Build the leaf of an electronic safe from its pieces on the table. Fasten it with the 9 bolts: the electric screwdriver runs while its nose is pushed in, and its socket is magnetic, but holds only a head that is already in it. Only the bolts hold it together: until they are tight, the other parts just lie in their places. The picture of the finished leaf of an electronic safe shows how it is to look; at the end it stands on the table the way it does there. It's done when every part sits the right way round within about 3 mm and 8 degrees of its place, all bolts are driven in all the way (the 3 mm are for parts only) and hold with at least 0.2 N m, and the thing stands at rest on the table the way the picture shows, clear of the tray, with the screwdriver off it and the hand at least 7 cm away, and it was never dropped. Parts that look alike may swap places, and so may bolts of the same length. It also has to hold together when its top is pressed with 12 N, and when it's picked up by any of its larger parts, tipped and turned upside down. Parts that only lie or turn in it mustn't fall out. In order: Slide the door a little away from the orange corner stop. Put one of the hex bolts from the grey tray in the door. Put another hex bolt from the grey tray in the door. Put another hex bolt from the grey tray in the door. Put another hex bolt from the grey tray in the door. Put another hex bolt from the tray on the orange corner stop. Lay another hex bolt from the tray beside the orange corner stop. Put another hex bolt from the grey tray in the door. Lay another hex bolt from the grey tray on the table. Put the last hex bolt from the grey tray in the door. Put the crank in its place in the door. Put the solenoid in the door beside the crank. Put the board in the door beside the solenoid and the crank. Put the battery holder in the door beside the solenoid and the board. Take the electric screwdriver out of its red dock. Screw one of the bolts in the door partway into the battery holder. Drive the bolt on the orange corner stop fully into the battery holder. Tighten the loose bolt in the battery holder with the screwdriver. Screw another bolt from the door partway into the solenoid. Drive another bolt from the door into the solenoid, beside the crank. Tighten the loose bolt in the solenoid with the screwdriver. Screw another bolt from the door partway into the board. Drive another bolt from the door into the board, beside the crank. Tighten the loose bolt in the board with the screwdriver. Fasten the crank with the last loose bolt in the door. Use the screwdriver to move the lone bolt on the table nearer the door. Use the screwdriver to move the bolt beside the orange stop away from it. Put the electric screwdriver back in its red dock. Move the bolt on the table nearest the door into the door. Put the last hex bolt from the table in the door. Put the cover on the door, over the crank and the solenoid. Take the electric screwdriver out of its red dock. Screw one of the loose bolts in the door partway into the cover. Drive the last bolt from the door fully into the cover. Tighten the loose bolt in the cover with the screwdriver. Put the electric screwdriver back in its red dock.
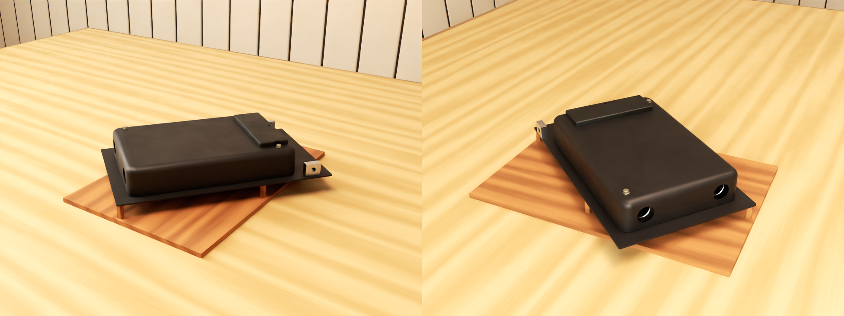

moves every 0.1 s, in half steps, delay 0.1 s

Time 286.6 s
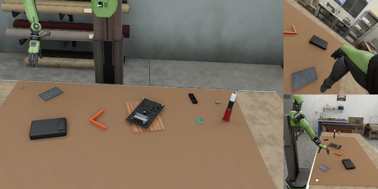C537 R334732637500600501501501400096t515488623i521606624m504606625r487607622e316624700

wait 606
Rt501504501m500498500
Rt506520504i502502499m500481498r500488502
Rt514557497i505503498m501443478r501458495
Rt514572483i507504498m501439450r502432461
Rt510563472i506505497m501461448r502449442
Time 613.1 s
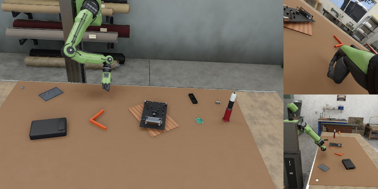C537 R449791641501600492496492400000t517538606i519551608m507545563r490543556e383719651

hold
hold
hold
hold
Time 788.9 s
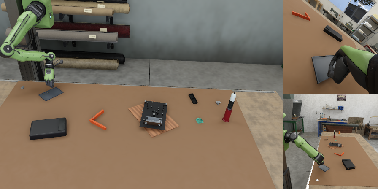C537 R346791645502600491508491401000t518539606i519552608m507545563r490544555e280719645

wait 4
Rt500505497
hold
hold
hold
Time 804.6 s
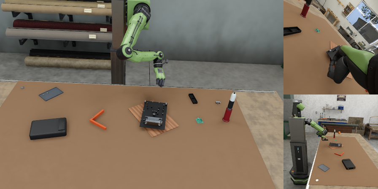C537 R543779646489598485531489405000t517539606i519551608m507545563r490544555e479711643

R510470501491472525500
R508470501491472525500
R504470498491472525500
R504470498491472525500
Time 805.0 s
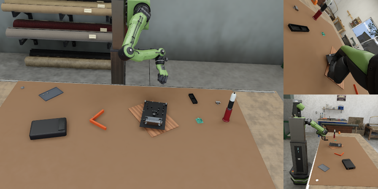C537 R545772646474593473553490416000t517539606i519551608m507545563r490544555e483710641

R504468496489472525500
R505468494489474527500
R505464491487476529500
R506462483485480526500
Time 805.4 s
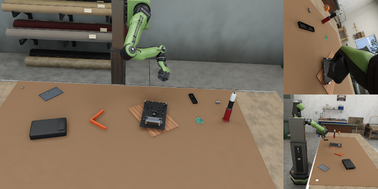C537 R545766645465585461568495427000t517539606i519551608m507545563r490544555e485709640

R508464465481492522500
R510470449480504514500
R510486445484518500500
R508500447487528486500
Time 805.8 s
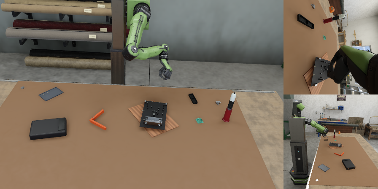C537 R546758637455573448573497431000t517539606i519551608m507545563r490544555e490706638

R504510450488532479500
R501512454489530475500
R499514458491530475500
R497514459491530475500
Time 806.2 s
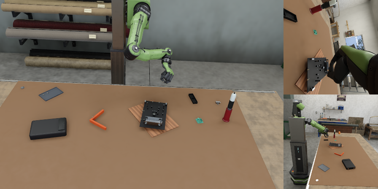C537 R547760628455576453557483419000t517539606i519551608m507545563r490544555e491707638

R495512459489528475500
R495510459487528474500
R493508459487528476500
R493506459487528476500
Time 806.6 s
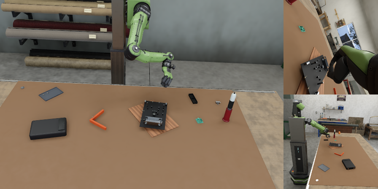C537 R547763619459580456535469411000t517539606i519551608m507545563r490544555e492707638

R491504457487526474500
R489506458487526474500
R487504458487526474500
R487504456485526474500
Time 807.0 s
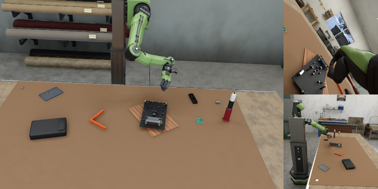C537 R545764611465582455510456411000t517539606i519551608m507545563r490544555e492708638

R485502454483524474500
R485504456483524476500
R483500458481524476500
R483500458481524476500
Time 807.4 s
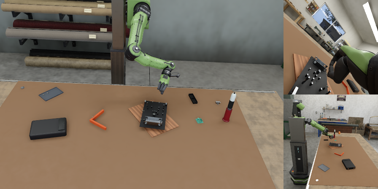C537 R542765600473583452482446418000t517539606i519551608m507545563r490544555e493708638

R481498458479524475500t502505498
R478496459478524477500
R478494459478522477500
R478492459476522477500
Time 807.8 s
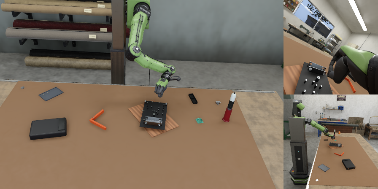C537 R538765592478580445462441429000t518539606i519551608m507545563r490544555e493709638

R476492459476522477500
R473496457477520475500
R468508444477512473500
R462518427479504473500
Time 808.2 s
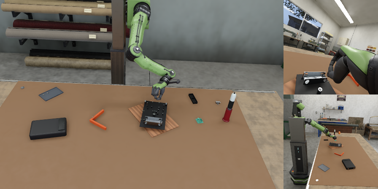C537 R533763581483574435439440448000t518539606i519551608m507545563r490544555e494709638

R463526415487494474500t500505498
R470530412493484477500
R473530414500478482500
R477530421506474485500
